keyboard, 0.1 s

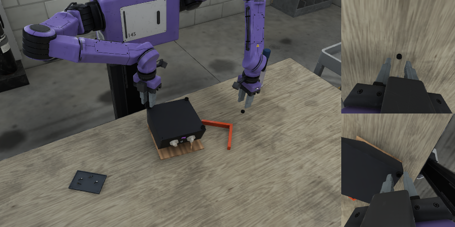R -81 769 896, 0 100 0, -86 0 50, 27. L 332 860 1003, 0 100 0, 49 0 -87, 35. Base. Camera 919, 1 68 73, 100 -1 0

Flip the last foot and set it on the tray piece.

L> f2 z3
